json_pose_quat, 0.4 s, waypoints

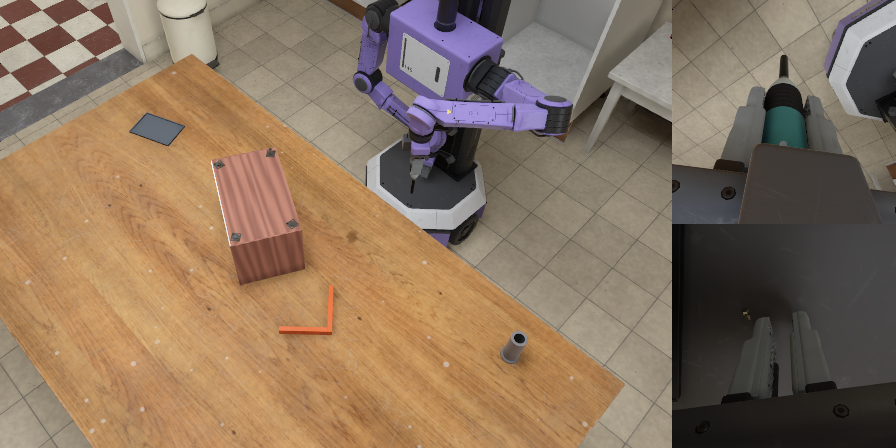R 36 17 287, 1 -3 -100, 89 46 -1, 16. L 429 252 823, 0 0 -100, -68 -73 0, 31. Base. Camera 1374 949 2122, -39 -43 -81, -74 67 0
{"right": {"position": [0.036, 0.017, 0.287], "rotation": [0.013, 0.519, 0.855, -0.012], "gripper": 0.016}, "left": {"position": [0.429, 0.252, 0.823], "rotation": [0.000, 0.931, -0.366, 0.001], "gripper": 0.031}, "base": [0.000, 0.000, 0.000]}

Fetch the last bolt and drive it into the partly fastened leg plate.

{"right": {"position": [0.008, 0.004, 0.283]}, "left": {"position": [0.429, 0.252, 0.824], "gripper": 0.000}}
